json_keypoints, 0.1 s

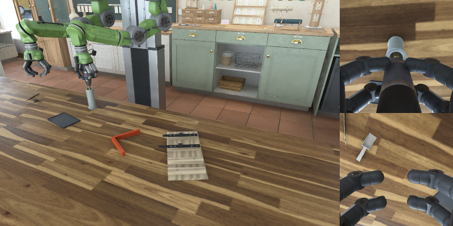R 494 -301 170, 0 -1 -100, -42 91 -1, 26, tips 18 -21 131, 18 21 131, -18 21 130, -18 -21 130. L 422 -22 166, -4 1 -100, 9 100 1, 13, tips 18 16 130, 18 -14 130, -18 -9 128, -18 10 129. Base. Camera 1337 903 589, -80 -39 -46, -43 90 -1
{"right": {"points": [493.8, -300.5, 290.3, 503.6, -322.1, 170.4, 484.2, -280.4, 170.1], "thumb": [18.4, -21.4, 130.5], "index": [18.4, 20.6, 130.5], "middle": [-18.4, 21.0, 130.4], "ring": [-18.4, -20.6, 130.3]}, "left": {"points": [426.9, -23.4, 285.8, 423.3, -5.5, 166.0, 420.3, -38.7, 165.8], "thumb": [18.3, 15.5, 129.7], "index": [18.4, -13.7, 130.1], "middle": [-18.4, -8.8, 128.5], "ring": [-18.4, 9.9, 129.0]}, "base": [0.0, 0.0, 0.000]}

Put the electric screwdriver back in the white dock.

{"right": {"points": [493.9, -300.4, 290.1, 503.7, -322.2, 170.2, 484.2, -280.2, 170.0], "thumb": [18.4, -21.3, 130.5], "index": [18.4, 20.6, 130.1], "middle": [-18.4, 21.1, 130.3]}, "left": {"points": [426.7, -22.9, 273.8, 423.4, -12.1, 154.0, 421.6, -32.0, 153.9], "thumb": [18.2, 10.0, 125.5], "index": [17.9, -2.4, 122.9], "middle": [-18.4, -5.3, 126.7], "ring": [-18.4, 3.4, 125.3]}, "base": [-0.1, -0.2, 0.000]}
